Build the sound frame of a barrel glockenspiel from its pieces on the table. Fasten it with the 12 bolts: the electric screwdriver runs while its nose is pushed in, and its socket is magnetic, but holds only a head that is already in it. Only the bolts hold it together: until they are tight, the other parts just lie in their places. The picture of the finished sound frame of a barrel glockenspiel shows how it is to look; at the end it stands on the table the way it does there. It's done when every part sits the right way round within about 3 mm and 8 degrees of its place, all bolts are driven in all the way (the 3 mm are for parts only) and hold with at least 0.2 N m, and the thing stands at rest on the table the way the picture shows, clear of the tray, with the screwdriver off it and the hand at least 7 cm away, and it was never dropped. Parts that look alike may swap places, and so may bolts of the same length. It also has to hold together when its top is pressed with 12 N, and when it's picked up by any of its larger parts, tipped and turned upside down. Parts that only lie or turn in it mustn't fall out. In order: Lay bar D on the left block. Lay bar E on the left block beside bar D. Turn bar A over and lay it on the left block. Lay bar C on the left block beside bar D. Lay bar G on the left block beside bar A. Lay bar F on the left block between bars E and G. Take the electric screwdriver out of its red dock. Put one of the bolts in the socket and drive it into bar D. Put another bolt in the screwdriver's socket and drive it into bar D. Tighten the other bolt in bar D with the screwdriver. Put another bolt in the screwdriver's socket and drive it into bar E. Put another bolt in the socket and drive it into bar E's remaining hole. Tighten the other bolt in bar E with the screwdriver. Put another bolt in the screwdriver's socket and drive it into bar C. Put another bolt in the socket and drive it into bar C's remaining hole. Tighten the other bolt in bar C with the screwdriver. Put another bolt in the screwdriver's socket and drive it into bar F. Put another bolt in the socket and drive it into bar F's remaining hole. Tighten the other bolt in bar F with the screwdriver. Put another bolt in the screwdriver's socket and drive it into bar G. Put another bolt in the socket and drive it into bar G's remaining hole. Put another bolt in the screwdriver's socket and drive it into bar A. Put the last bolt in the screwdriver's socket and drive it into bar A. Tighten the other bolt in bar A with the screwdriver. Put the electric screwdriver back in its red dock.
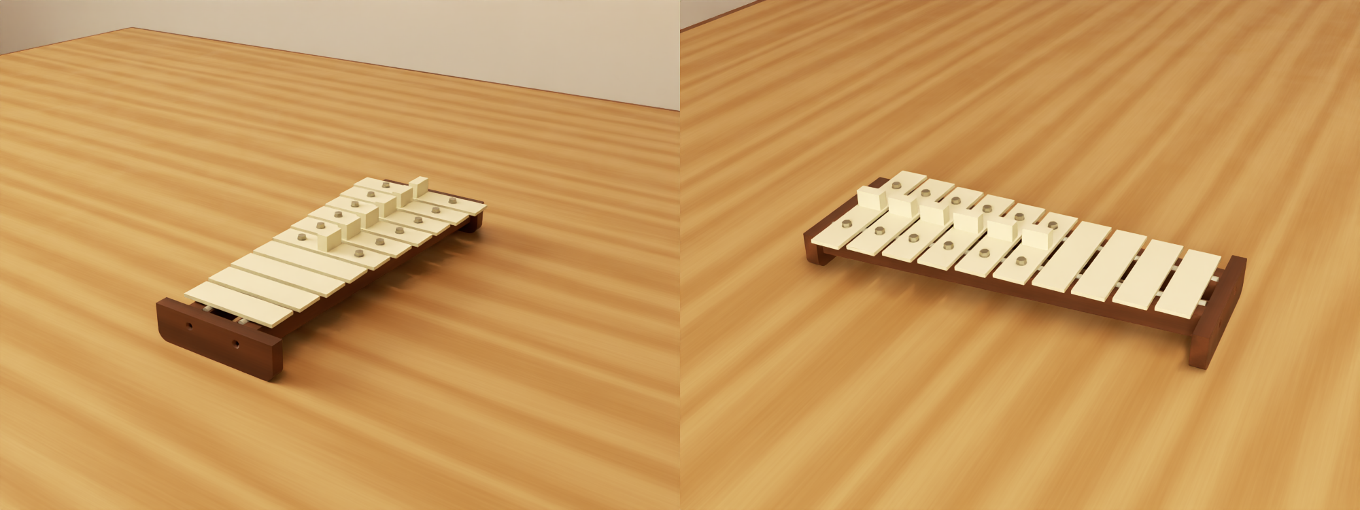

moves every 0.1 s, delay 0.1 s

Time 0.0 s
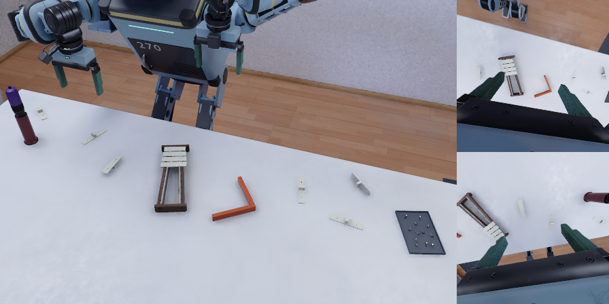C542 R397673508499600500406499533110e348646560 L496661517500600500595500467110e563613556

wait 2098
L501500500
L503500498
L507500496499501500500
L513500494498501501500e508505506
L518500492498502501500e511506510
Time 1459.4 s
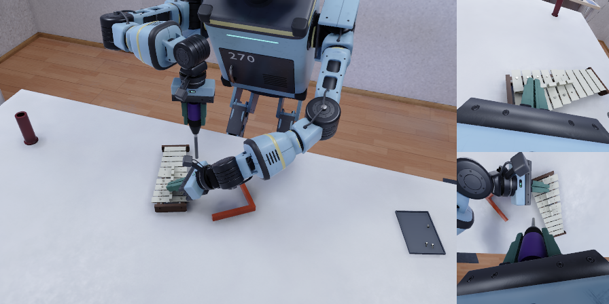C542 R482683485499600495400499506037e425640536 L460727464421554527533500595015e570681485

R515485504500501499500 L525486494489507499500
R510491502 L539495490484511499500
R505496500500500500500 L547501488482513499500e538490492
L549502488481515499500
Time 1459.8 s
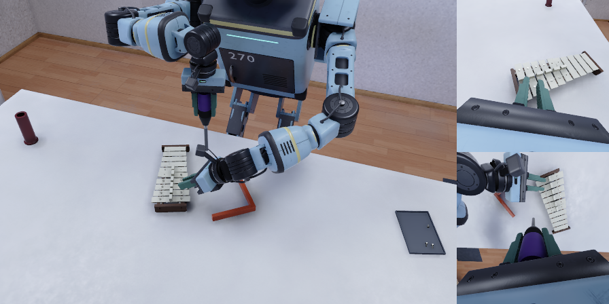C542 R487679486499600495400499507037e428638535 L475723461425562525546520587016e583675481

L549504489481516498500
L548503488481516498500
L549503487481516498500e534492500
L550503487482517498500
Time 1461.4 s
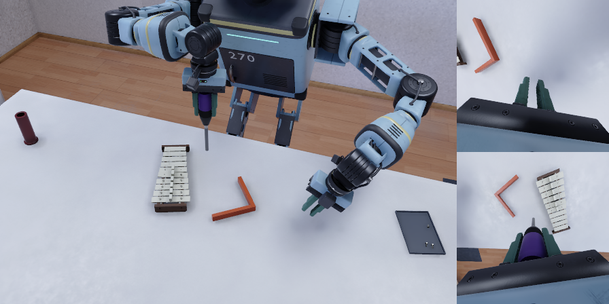C542 R487678486499600495400499507037e428637535 L564728439462592513582540458016e632665491

L549503488489522495500
L550502487490523495500
L550502487491522494500
L550502487491522494500e511494506
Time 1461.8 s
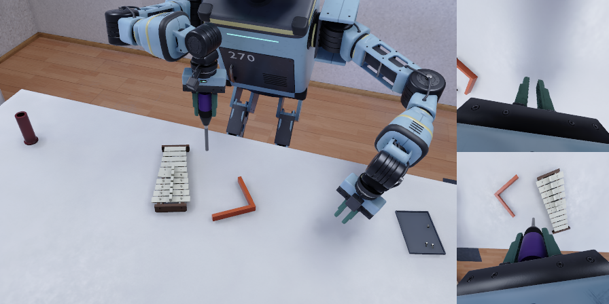C542 R487679486499600495400499507037e428637535 L586730434473596509564525428016e638665495

L549502488492523494500
L551502488492523494500
L549501488493523494500
L550502488494523493500
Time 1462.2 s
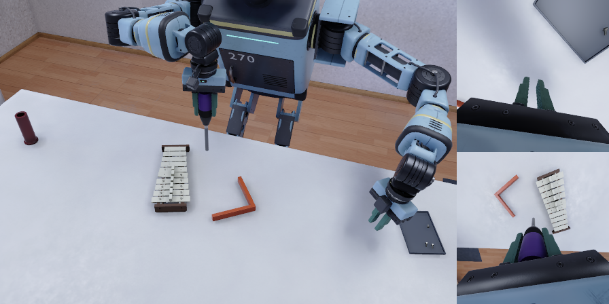C542 R487679486499600495400499507037e428638535 L608730429485599505537511408016e642663498

L549502487495523493500
L549502487495523493500e501497500
L544503488496521494500
L538504490497518494500
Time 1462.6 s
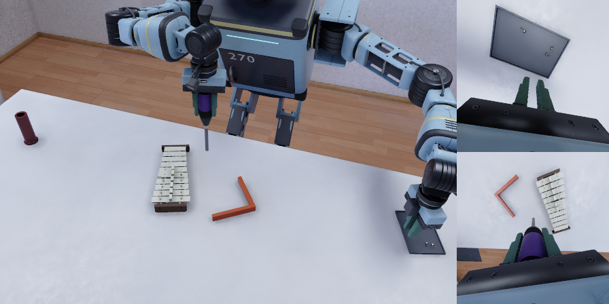C542 R487679486499600495400499507037e428638535 L630731424495600502504502400016e642663498

L525510494498512496500
L512516497498506498500
L504516499499502499500
L501511499500501499500
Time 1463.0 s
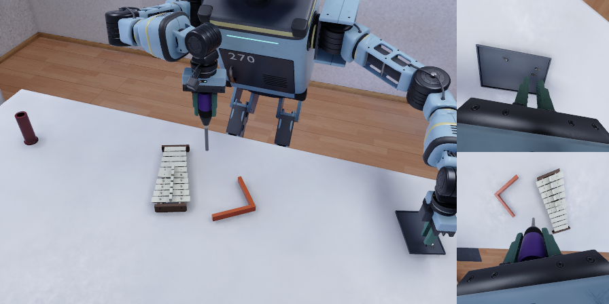C542 R487679486499600495400499507037e428638535 L637737422499600500492500400016e641666497

L500506500
hold
hold
hold
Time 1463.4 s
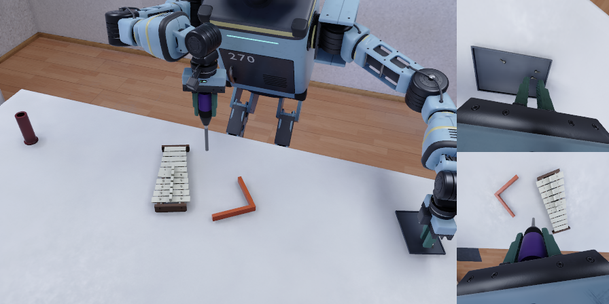C542 R487679486499600495400499507037e428638535 L637738422500600500492500400016e641666497

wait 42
L502502499
L504505499
L503507500
L501507500
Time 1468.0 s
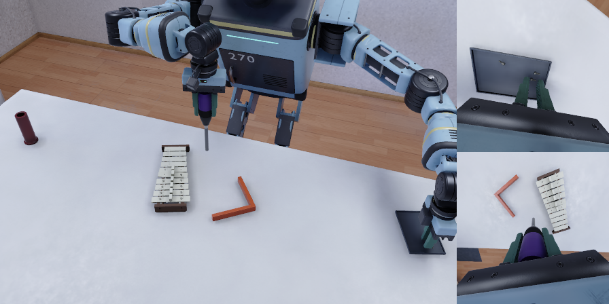C542 R487679486499600495400499507037e428638535 L638740422500600500492500400016e640667497

L500505500
hold
hold
L500499500500500500484
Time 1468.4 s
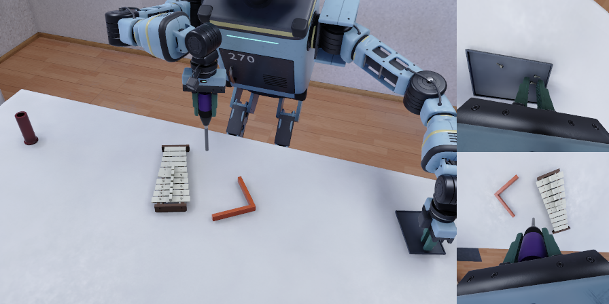C542 R487679486499600495400499507037e428638535 L638742422500600500492500400016e640668496

hold
hold
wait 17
L498499501
L496497501
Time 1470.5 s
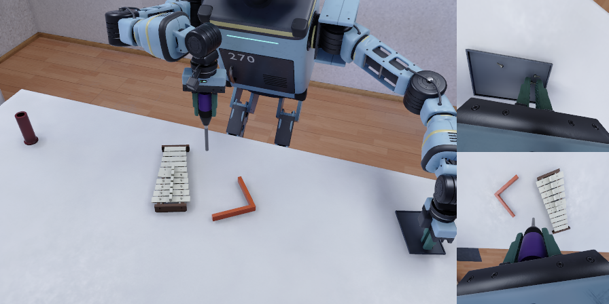C542 R487679486499600495400499507037e428638535 L638741422500600500492500400011e640668497

L496498502
L496502502
hold
L499501500500500500514
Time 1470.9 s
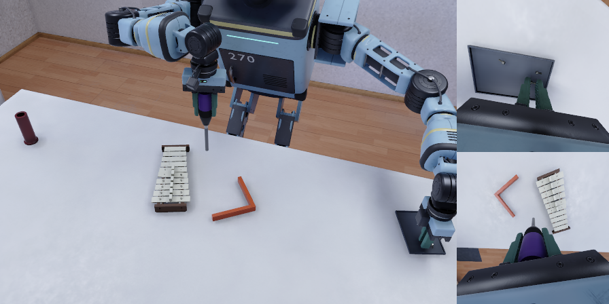C542 R487679486499600495400499507037e428638535 L636741422500600500492500400011e641667497

L500500500500500500509
hold
hold
hold
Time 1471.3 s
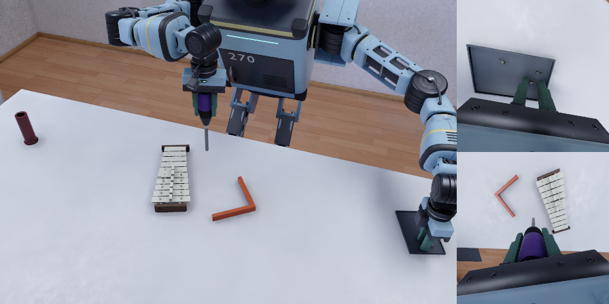C542 R487679486499600495400499507037e428638535 L636741422500600500492500400020e640667497

L500496500500499500500
L500492500500498500500
L500493500500491500500
L500496499500481500500
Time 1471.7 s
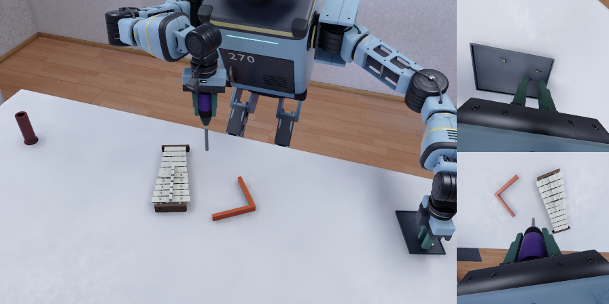C542 R487679486499600495400499507037e428638535 L636739422500600500498500400020e641667497

L499498499500471500500e498496499
L499499498500464500500
L499500498500461500500
L499501498500461500500
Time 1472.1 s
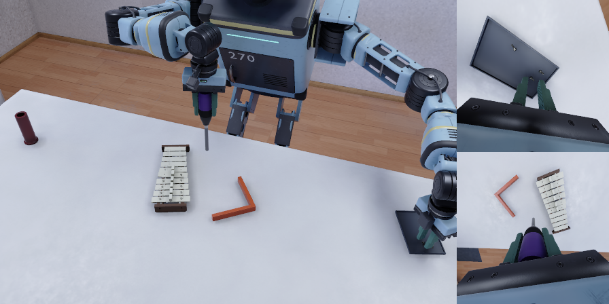C542 R487679486499600495400499507037e428637535 L636739421500600500548500412020e640666496

L500500498500462500500
L500500498500464500500
L500500498500470500500
L500500499500476500500e499497498
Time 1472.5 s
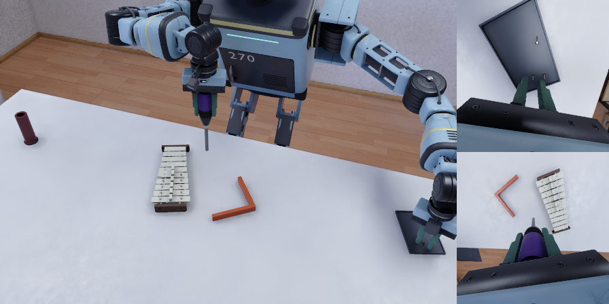C542 R487679486499600495400499507037e428637535 L636739421500600500586500448020e639667496

L499500499500482500500
L499499499500489500500
L500499500500495500500
L500500500500498500500
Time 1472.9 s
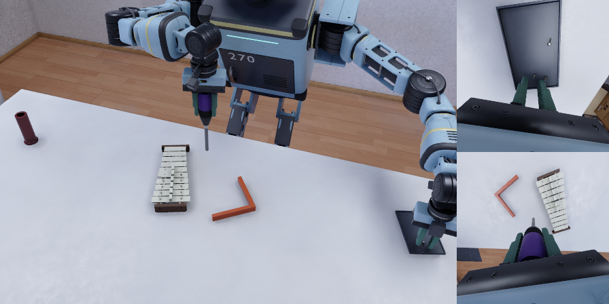C542 R487679486499600495400499507037e428638535 L635739420500600500594500466020e638666495

hold
L500500500
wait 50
L500500500500500500488
L500502500
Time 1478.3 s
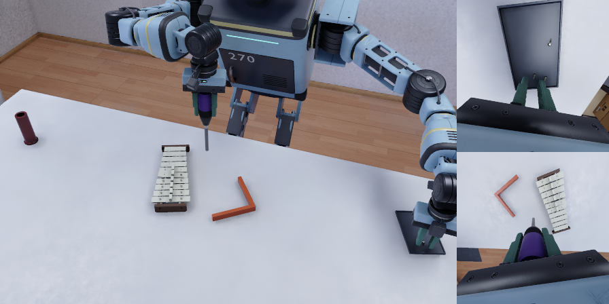C542 R487679486499600495400499507037e428638535 L635739420500600500594500466020e638666495

L500505501
L500507501500499500500
L500507500
L500505500
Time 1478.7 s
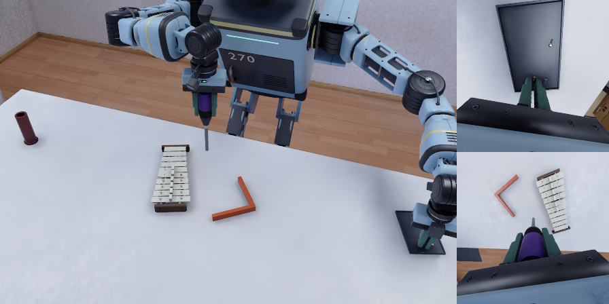C542 R487679486499600495400499507037e428638535 L635741420500600501594500467007e638667495

hold
hold
L501501500500500500493
hold
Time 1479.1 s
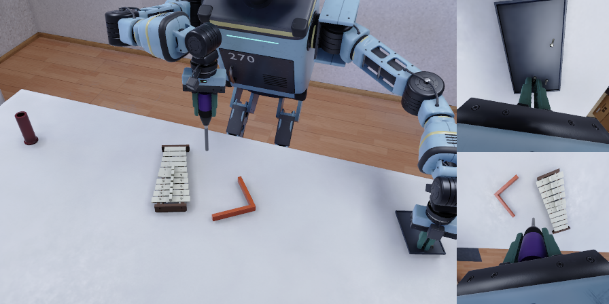C542 R487679486499600495400499507037e428638535 L635742420500600500594500467006e638667495

hold
hold
hold
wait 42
L499498500
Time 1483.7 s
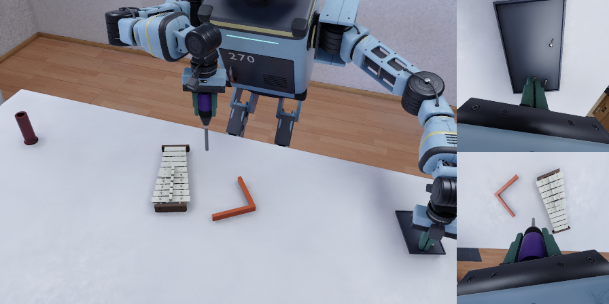C542 R487679486499600495400499507037e428638535 L636742420500600500594500467002e638667495

L499492501
L498484501
L495477502500499501500
L484478507502495505500
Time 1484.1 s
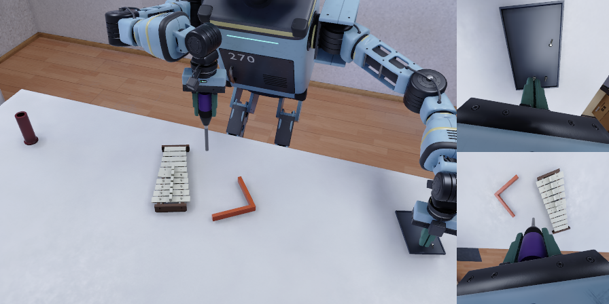C542 R487679486499600495400499507037e428638535 L634735421500600500595501467002e640665496

L468485514504490509500
L457493520505487511500e509496507
L453497523506486512500
L451498524508485512500
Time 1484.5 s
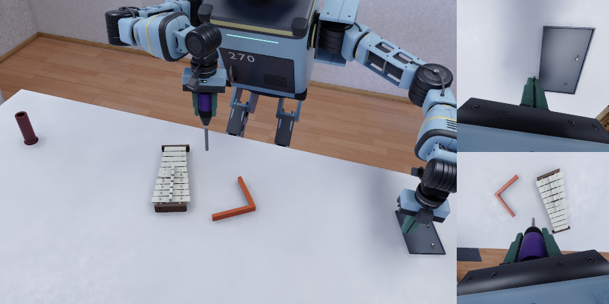C542 R487678486499600495400499507037e428637535 L617731428484599505598517485002e644663499

L451498524509485512500
L450497523509486512500
L449498523509486512500e502501502
L449498524510486512500
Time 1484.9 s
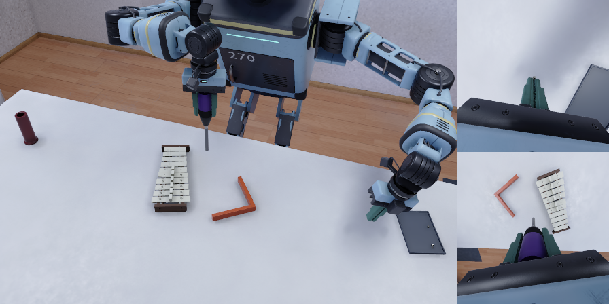C542 R487679486499600495400499507037e428637535 L595730438466593512594533510002e645664501

L450497523511486512500
L451498523512487511500
L450497523512487511500
L451497523513487511500e496505497
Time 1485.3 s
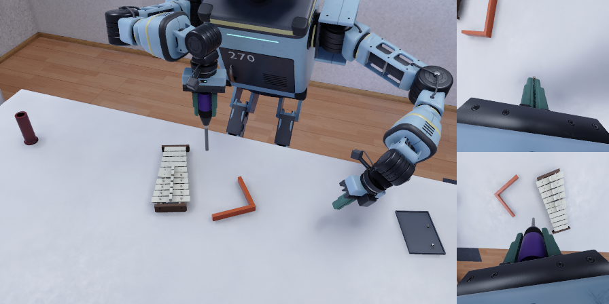C542 R487679486499600495400499507037e428637535 L573729448447583518582544535002e644667500

L452497523513488510500
L451496523514489510500
L451496523514489510500
L451496522515490510500e489509493
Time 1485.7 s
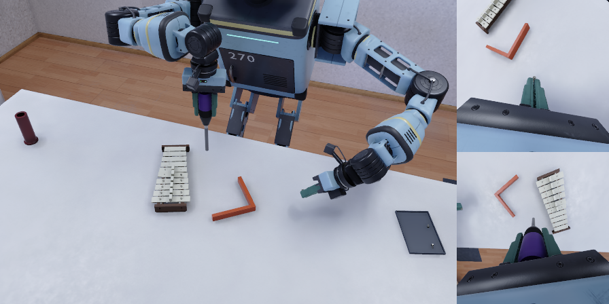C542 R487679486499600495400499507037e428637535 L551727458432569524567546558002e641671498

L452496522515490509500
L452495522515491509500
L452495523516492509500
L452496523516492509500
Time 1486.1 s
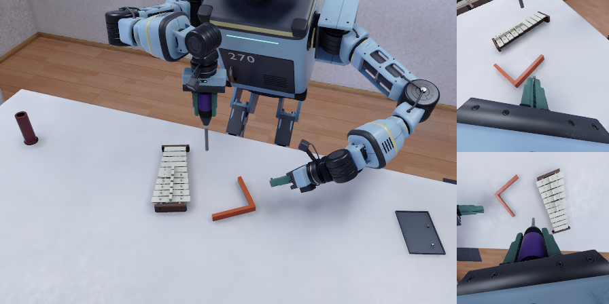C542 R487679486499600495400499507037e428638535 L529725467420553528552538577002e635676495

L453496523516492509500e480516494
L454496523517493509500
L455496522518494508500
L455496522518495508500e474534502
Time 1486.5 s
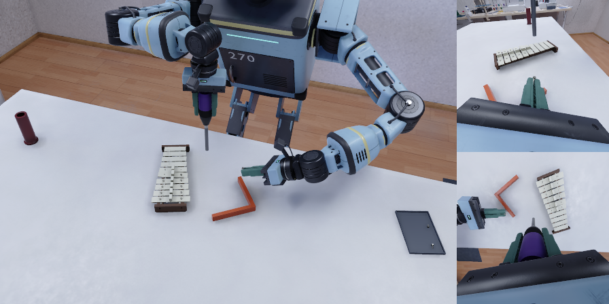C542 R487679486499600495400499507037e428637535 L509723477411534531539521589002e625685492

L457495520516496508500e473538506
L462496518515497507500e474535508
L468496515513497506500
L476497510509498504500
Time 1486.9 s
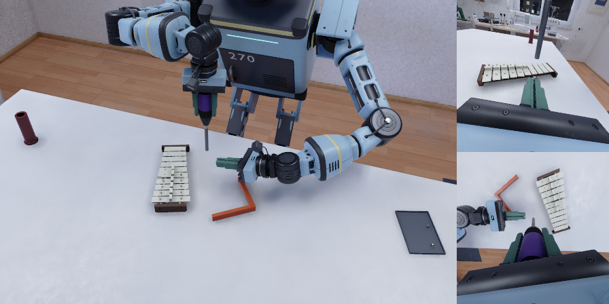C542 R487679486499600495400499507037e428638535 L491722485407517532533504594002e614699495

L484498508506499502500
L491499505503500501500
L498500501501500501500
L500500500
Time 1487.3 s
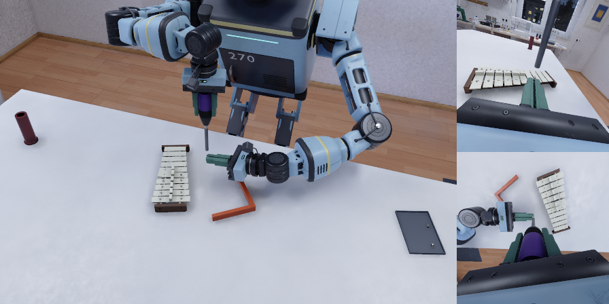C542 R487679486499600495400499507037e428638535 L487721487406512532532499595002e610702496

hold
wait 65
R500501500
R501505500
R501509500
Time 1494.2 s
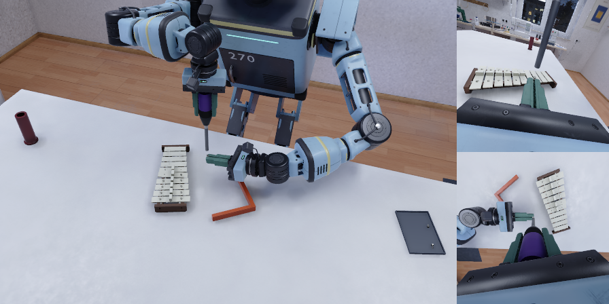C542 R487679486499600495400499507037e428638535 L487721487406512532532499595002e610702496

R501510500
R500509500 L500499500
R500506501
R500505501
